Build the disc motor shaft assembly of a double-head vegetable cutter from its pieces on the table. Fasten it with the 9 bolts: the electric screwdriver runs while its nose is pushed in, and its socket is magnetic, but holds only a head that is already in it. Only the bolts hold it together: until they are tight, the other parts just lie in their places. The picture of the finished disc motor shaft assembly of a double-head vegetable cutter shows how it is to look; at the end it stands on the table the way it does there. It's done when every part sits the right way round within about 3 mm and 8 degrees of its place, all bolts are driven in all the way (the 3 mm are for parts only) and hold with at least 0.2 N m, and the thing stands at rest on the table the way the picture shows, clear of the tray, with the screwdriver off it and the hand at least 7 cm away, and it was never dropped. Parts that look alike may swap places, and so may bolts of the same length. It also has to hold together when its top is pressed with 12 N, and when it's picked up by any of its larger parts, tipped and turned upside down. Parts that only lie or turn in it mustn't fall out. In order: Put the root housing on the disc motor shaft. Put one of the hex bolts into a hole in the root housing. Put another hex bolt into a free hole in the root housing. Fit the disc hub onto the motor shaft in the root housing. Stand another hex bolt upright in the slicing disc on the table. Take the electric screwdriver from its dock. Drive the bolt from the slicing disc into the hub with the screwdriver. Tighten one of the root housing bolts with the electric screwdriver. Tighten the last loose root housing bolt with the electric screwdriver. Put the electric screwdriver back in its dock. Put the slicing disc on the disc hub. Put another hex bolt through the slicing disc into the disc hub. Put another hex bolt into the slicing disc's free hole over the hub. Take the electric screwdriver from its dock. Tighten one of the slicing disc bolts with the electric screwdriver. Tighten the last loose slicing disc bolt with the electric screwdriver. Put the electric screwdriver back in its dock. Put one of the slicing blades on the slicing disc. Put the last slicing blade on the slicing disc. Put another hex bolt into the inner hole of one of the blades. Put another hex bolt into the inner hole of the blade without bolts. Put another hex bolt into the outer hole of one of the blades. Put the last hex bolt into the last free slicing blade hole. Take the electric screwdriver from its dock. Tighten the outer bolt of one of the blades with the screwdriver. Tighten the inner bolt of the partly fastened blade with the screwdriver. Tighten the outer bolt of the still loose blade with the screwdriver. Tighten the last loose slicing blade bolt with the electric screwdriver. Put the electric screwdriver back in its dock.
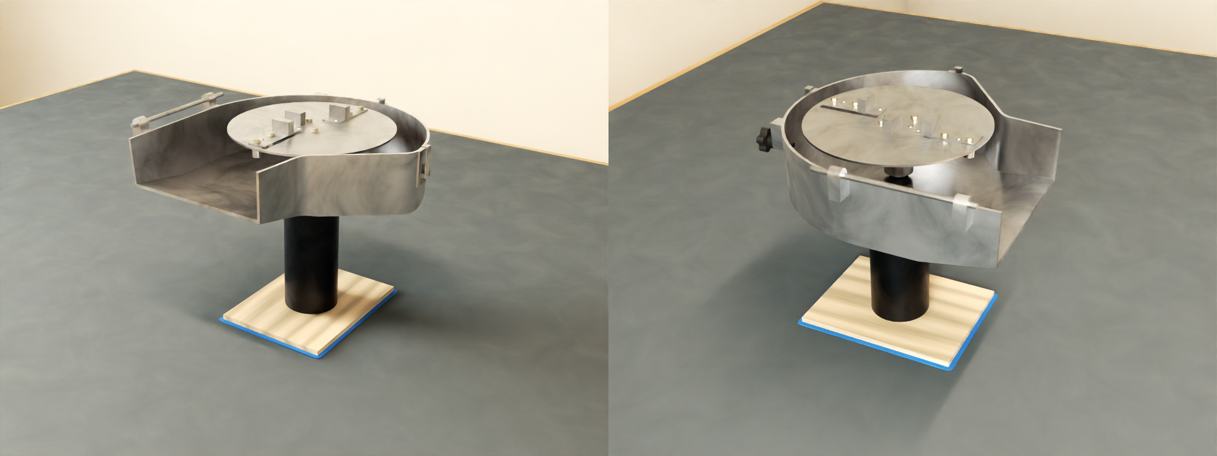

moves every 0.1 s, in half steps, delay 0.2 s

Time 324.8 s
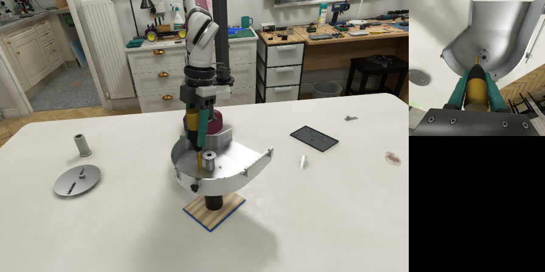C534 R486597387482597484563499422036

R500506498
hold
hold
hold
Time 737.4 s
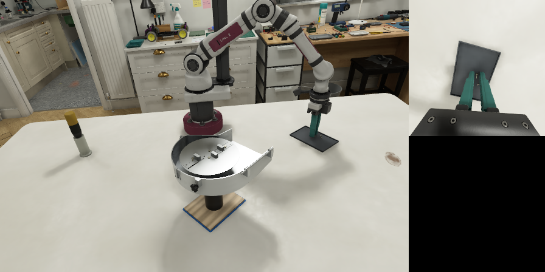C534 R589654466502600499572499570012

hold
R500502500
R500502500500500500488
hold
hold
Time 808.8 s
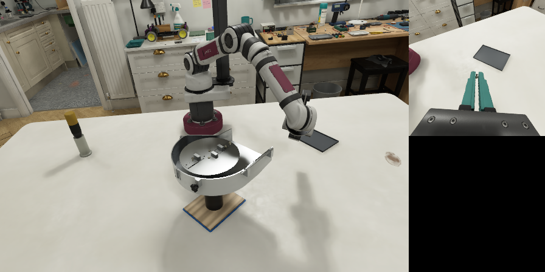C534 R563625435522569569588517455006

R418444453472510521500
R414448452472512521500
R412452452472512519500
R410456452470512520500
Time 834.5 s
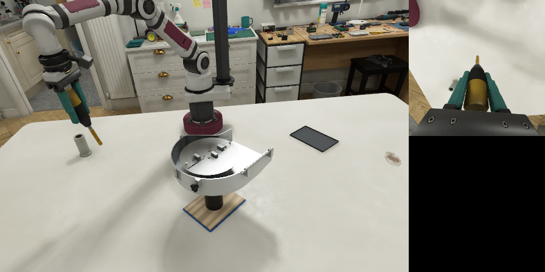C534 R410587410498600506477505403036

R574482459494438497500
R574478463493438495500
R573478467493438495500
R575482469494438497500
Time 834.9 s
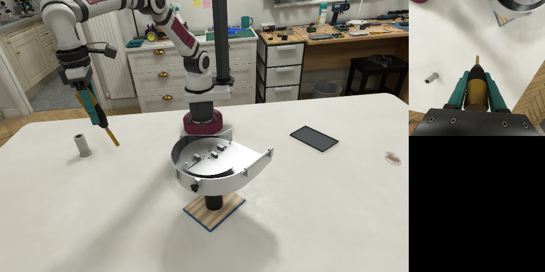C534 R426584402498600500525501403036

R575484471494438497500
R577484473494438497500
R578486475494438497500
R580486481492438499500
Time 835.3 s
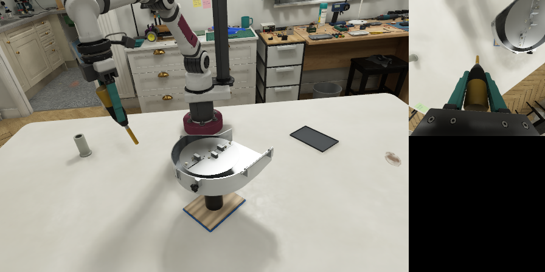C534 R440580396501600496563496422036

R581486485492438497500
R583488488494438497500
R584488492492438497500
R582490495492438499500
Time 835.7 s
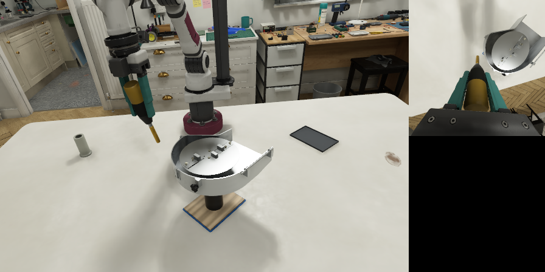C534 R459577392506600492594492466036

R580488497492438499500
R582490499492438497500
R583490503492438497500
R581492507492438499500
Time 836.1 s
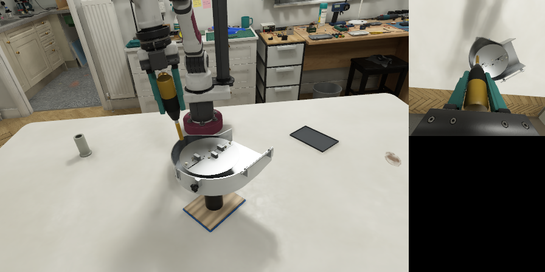C534 R476576391510599490599491514036

R580494509490438499500
R576496515490438497500
R575498518490440497500
R569500518492444499500
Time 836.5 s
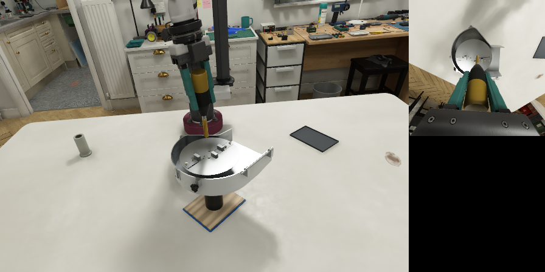C534 R493575392516598489581494558036

R558506517492452499500
R535518510494470499500
R515526504498488498500
R504518502
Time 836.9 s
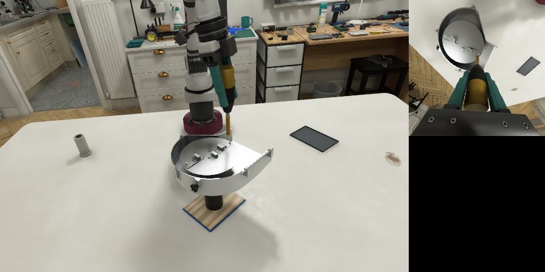C534 R507576395520597489552498585036

R500504500500500500500
hold
hold
hold
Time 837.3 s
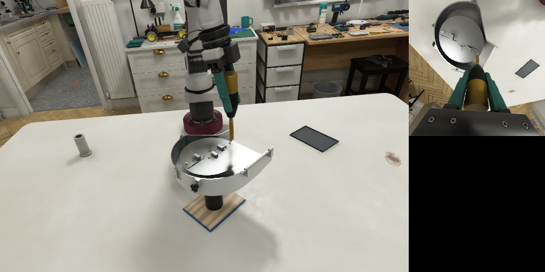C534 R508579395521597490549498587036

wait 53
R498500502
R496502504
R494502505498500498500
R494504505
R496506504498500500500
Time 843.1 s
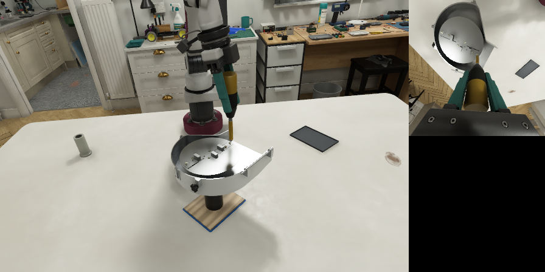C534 R507580396521597489550498587036

R498506500
R498506500
R498508500
R500506500
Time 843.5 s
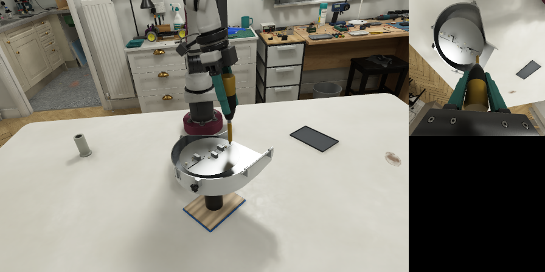C534 R507581396522597488550500587036

R500502500
R500504500
R500506498
hold
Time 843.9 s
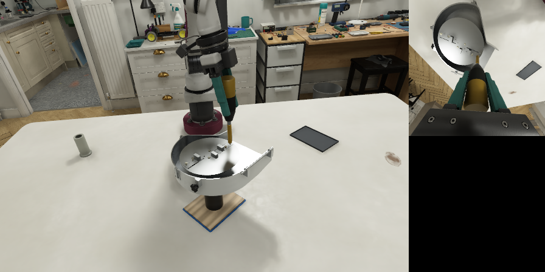C534 R506583396522597488550500587036

R500504498
R500504500
R502504500
R500504500
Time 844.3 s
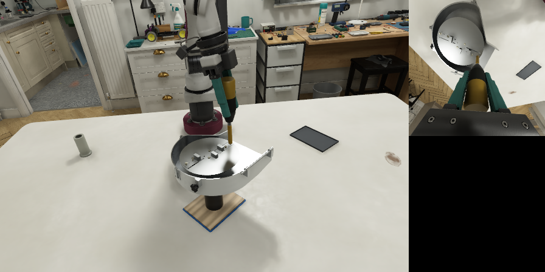C534 R507583396522597489550499587036

hold
R500506500
hold
R500506500
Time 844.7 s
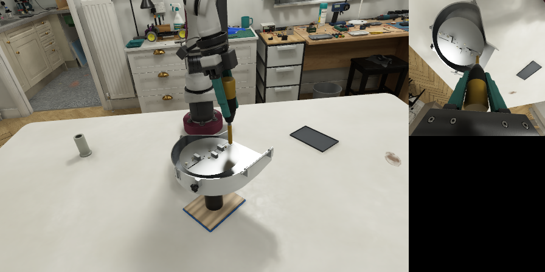C534 R507583396522597488550499587036

R500508498
hold
R500508500
hold
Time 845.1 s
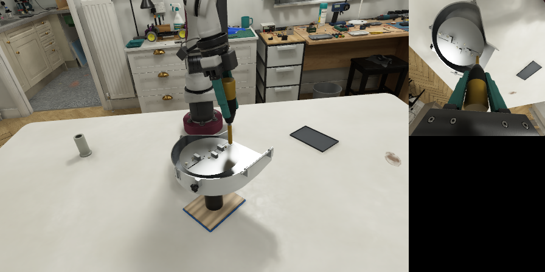C534 R507584396522597489550499587036

hold
hold
hold
hold
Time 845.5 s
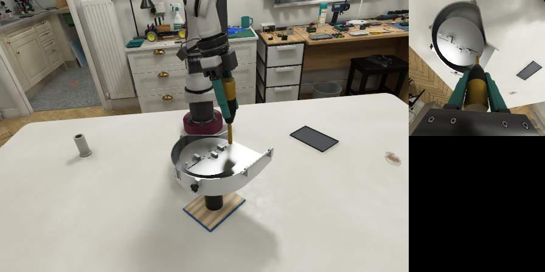C534 R507584396522597488550499587036

hold
hold
hold
hold
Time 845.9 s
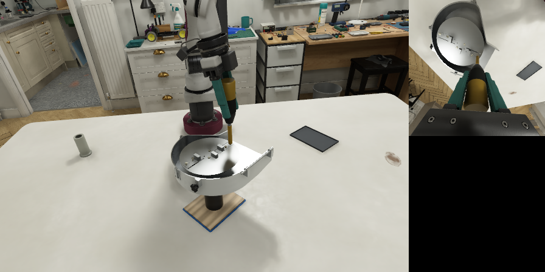C534 R507584396522597488550499587036

hold
hold
hold
hold
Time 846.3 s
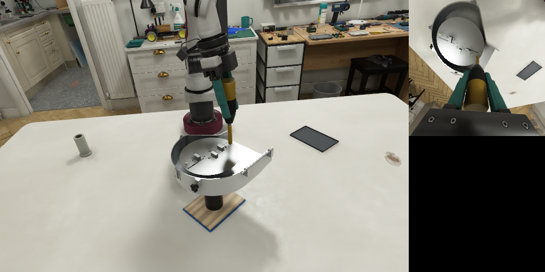C534 R507584396522597488550499587036

R500508500
hold
hold
hold
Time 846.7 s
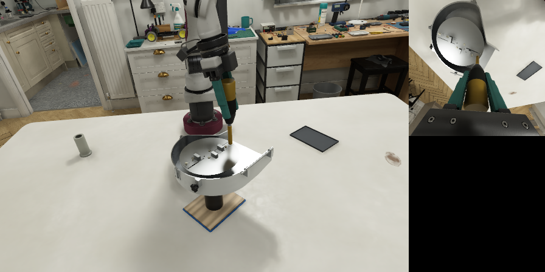C534 R507584396522597488550499587036

R500508500
hold
hold
hold
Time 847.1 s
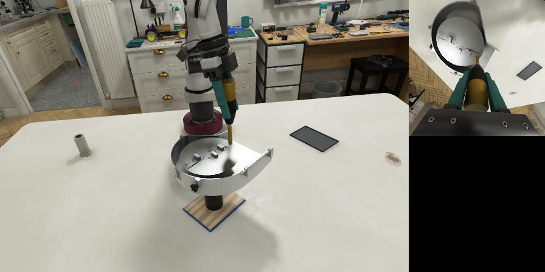C534 R507585396522597488550499587036

hold
hold
hold
hold
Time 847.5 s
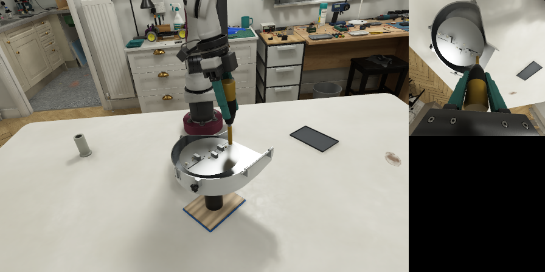C534 R507585396522597488550499587036

R500508498
hold
R500506500
hold
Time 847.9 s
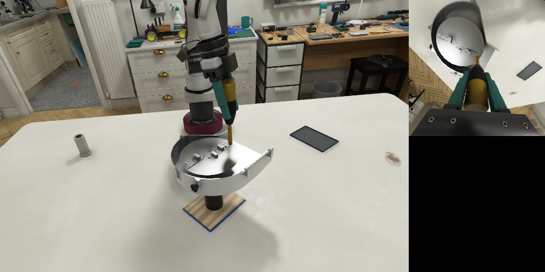C534 R507585396522597489550499587036

hold
hold
hold
R500508498
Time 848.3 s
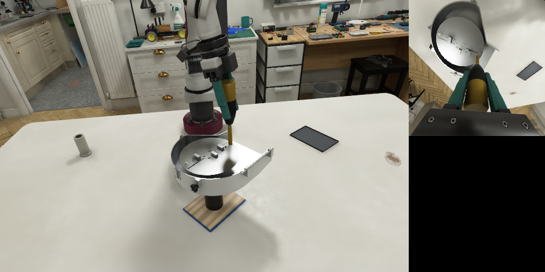C534 R507585396522597488550499587036

hold
R500506500
hold
hold
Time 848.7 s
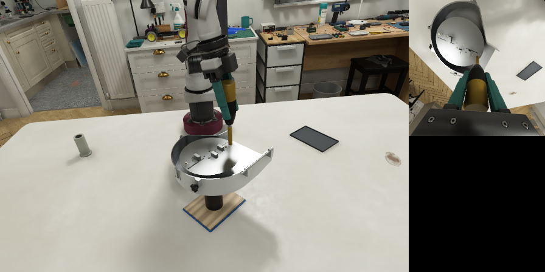C534 R507585396522597489550499587036

hold
hold
hold
hold
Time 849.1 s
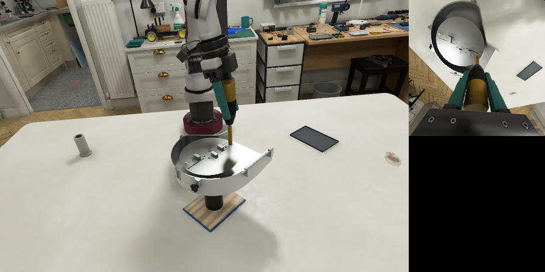C534 R507585396522597488550499587036

hold
R500508500
hold
hold
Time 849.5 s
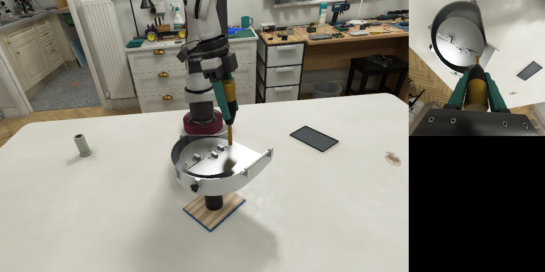C534 R507585396522597488550499587036

hold
hold
hold
hold
hold
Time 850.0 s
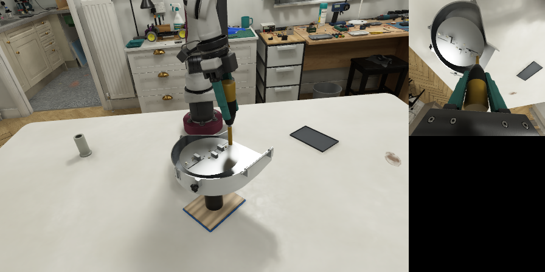C534 R507585396522597488550500587036

R502508500
R502510500
hold
R500510500
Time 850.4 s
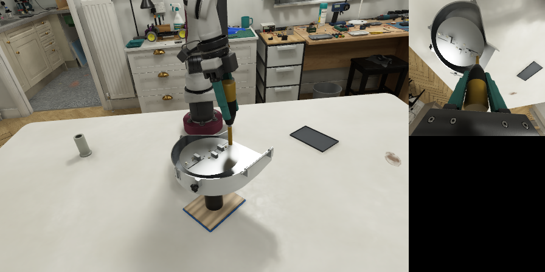C534 R507585396521597488550500587036

hold
hold
hold
hold
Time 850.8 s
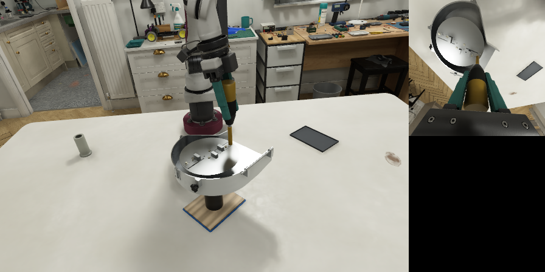C534 R507585396522597488550500587036

hold
hold
hold
hold
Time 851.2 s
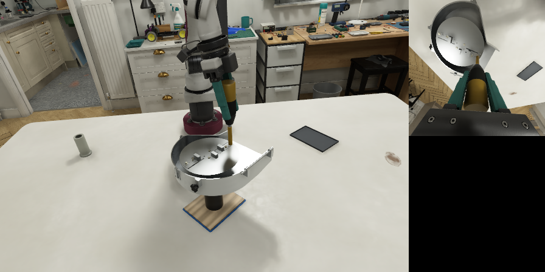C534 R507585396522597488550500587036

R500506500
R500496500
R500486500
R500484500
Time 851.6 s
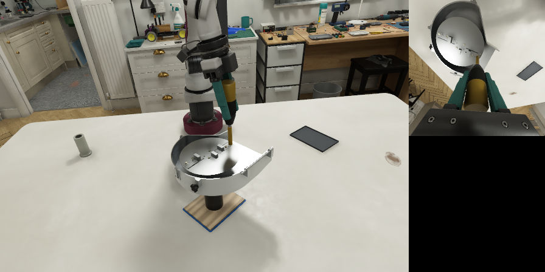C534 R507585396522597488550500587036

R500482500
hold
hold
R500498500
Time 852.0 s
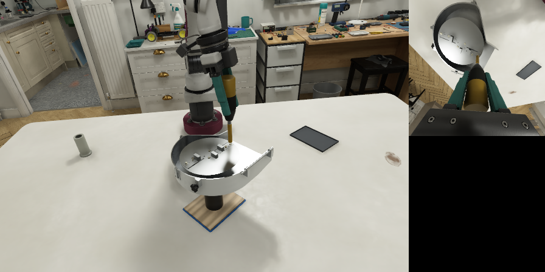C534 R507582396522597488550500587036

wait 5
R500494500
R500486502
R498482498
R493484489
R490492481
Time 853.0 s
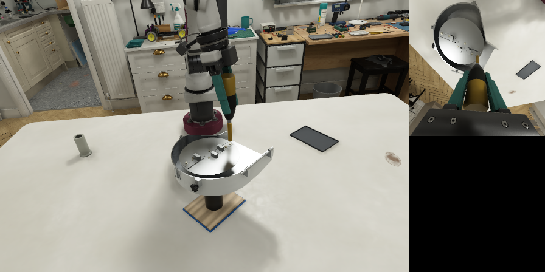C534 R507581396522597488550500587036

R488500481
R490502485
R495500493
hold
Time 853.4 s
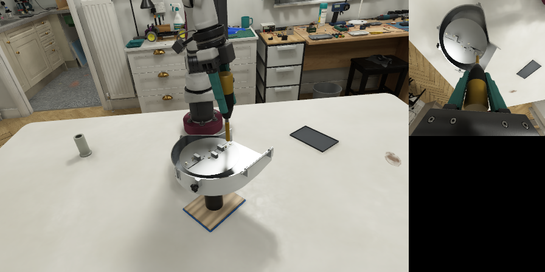C534 R505579393522597488550499587036

hold
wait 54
R498502500
R496506500
R496510500
